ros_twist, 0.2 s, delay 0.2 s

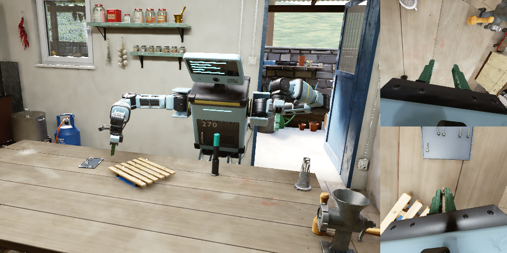R 408 -563 83, -4 -22 -97, -91 -40 13, 8. L 457 331 328, 42 0 -91, 91 0 42, 44. Base. Camera 1877 245 691, -94 -22 -26, -24 97 3

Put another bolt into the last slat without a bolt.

right_twist: {linear: {x: -0.002, y: 0.148, z: 0.018}, angular: {x: 0.54, y: 0.29, z: 0.28}}
right_gripper: {position: 0.000}
left_twist: {linear: {x: 0.000, y: 0.000, z: 0.000}, angular: {x: 0.00, y: 0.00, z: 0.00}}
left_gripper: {position: 0.044}
cmd_vel: {linear: {x: 0.000, y: 0.000}, angular: {z: 0.00}}
